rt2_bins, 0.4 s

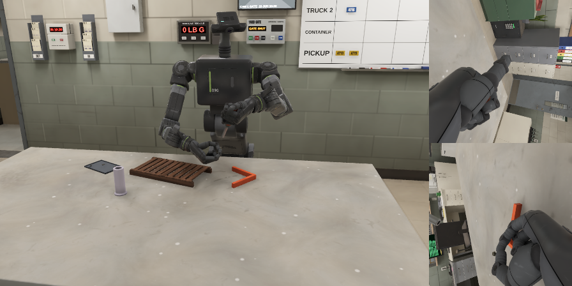R 564 65 122, -17 97 17, 71 24 -67, 0, tips 18 41 105, 20 51 109, 7 44 65, -10 43 58, -22 41 52. L 762 74 354, 23 -93 30, -80 -1 59, 0, tips 68 -94 80, 21 -39 70, 5 -33 61, -11 -31 60, -28 -41 71. Base. Camera 1976 270 618, -94 -16 -31, -16 99 -1

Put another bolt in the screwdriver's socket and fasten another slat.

0 127 129 129 136 130 139 255 128 128 128 128 128 128 128 128 128 128 128 128 128 127 129 111 119 116 126 123 114 255 128 128 128 128 128 128 128 128 128 128 128 128 128 128 128 128 128 128
